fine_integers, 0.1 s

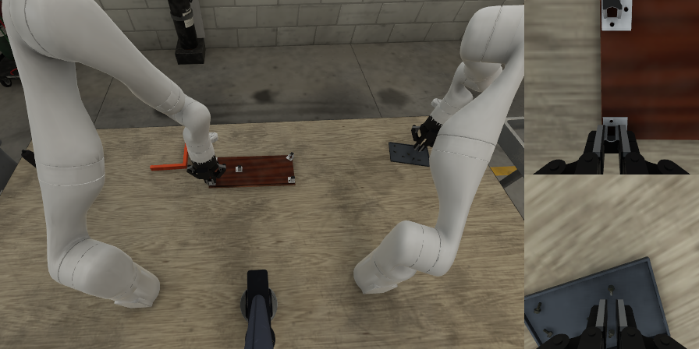R 511 -642 44, 0 0 -100, -53 -85 0, 8. L 403 151 45, 0 0 -100, -1 -100 0, 12. Camera -90 -4 813, 55 -3 -84, -5 -100 0
51095,-64170,4405,-30161,8668,39,800,40256,15116,4528,31408,-136,-13,1192

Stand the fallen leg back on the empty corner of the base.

51093,-64179,4405,-30152,8665,51,900,40263,15125,4513,31408,-135,-10,2610
